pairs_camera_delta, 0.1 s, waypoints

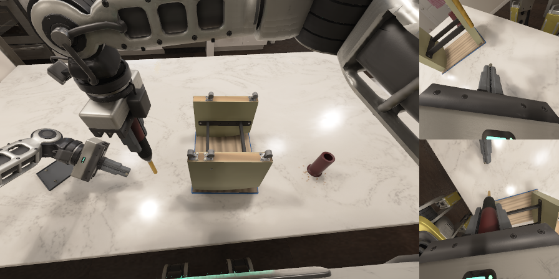R -145 -2 357, 0 61 80, 7 -79 60, 30. L -251 95 525, 87 42 26, -45 89 6, 2. Base. Head -4 53. Camera 1308, 0 -60 -80

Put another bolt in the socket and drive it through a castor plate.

R: position x=+0 y=-1 z=-1 rotation rx=+0.0 ry=-0.1 rz=-0.2 grip=-10 | L: position x=+37 y=+3 z=-11 rotation rx=-21.2 ry=-1.0 rz=-10.0 grip=-2 | base forward=+0 left=+0 turn_left=+0.0 | head pan=+0.0 tilt=-0.9
